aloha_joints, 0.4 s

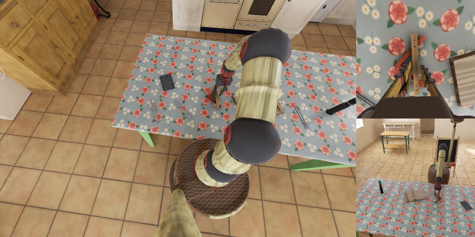R joints 32 9 55 80 0 36 -11, 485 -282 814, 0 -1 -100, -34 -94 1, 28. Torso joints 190. Base. Camera 33 169 1658, 38 -13 -91, -31 -95 0
[0.553, 0.156, 0.957, 1.397, -0.003, 0.629, -0.197, 0.21, 0.190, 0.000, 0.000, 0.000]

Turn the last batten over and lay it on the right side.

[0.554, 0.170, 0.965, 1.391, -0.002, 0.610, -0.198, 0.21, 0.190, 0.000, 0.000, 0.000]
